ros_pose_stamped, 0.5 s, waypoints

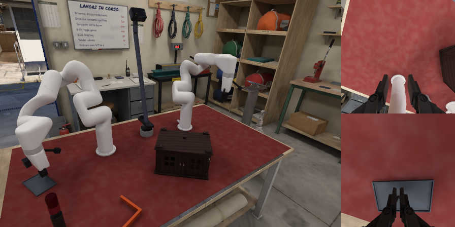R 156 -674 53, -8 4 -100, 93 36 -6, 6. L 299 470 330, 0 0 -100, 50 -87 0, 40. Camera 1110 -556 762, -74 52 -42, 55 83 5
right_pose: {position: {x: 0.1561, y: -0.6742, z: 0.0532}, orientation: {x: -0.566, y: -0.823, z: 0.006, w: 0.045}}
right_gripper: {position: 0.0059}
left_pose: {position: {x: 0.2990, y: 0.4696, z: 0.3300}, orientation: {x: -0.966, y: -0.260, z: -0.003, w: 0.001}}
left_gripper: {position: 0.0395}

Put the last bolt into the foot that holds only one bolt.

right_pose: {position: {x: 0.3004, y: -0.5616, z: 0.1089}, orientation: {x: -0.496, y: -0.834, z: -0.081, w: 0.228}}
right_gripper: {position: 0.0004}
left_pose: {position: {x: 0.2990, y: 0.4697, z: 0.3299}, orientation: {x: -0.966, y: -0.260, z: -0.002, w: 0.000}}
